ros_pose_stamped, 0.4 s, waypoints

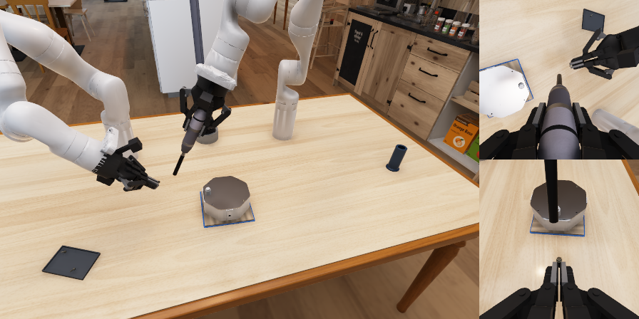R 407 -233 912, 0 71 -71, 100 -2 -1, 2. L 402 -93 1068, 0 -43 -90, -37 -84 39, 32. Camera 1028 -170 1438, -76 24 -61, 28 96 2
right_pose: {position: {x: 0.4072, y: -0.2328, z: 0.9118}, orientation: {x: -0.660, y: -0.646, z: -0.269, w: 0.273}}
right_gripper: {position: 0.0016}
left_pose: {position: {x: 0.4017, y: -0.0928, z: 1.0678}, orientation: {x: 0.959, y: -0.182, z: 0.042, w: 0.214}}
left_gripper: {position: 0.0324}

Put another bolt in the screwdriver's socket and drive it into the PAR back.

right_pose: {position: {x: 0.3980, y: -0.2130, z: 0.9201}, orientation: {x: -0.643, y: -0.638, z: -0.300, w: 0.300}}
right_gripper: {position: 0.0000}
left_pose: {position: {x: 0.4001, y: -0.0958, z: 1.0697}, orientation: {x: 0.958, y: -0.176, z: 0.039, w: 0.222}}
left_gripper: {position: 0.0224}
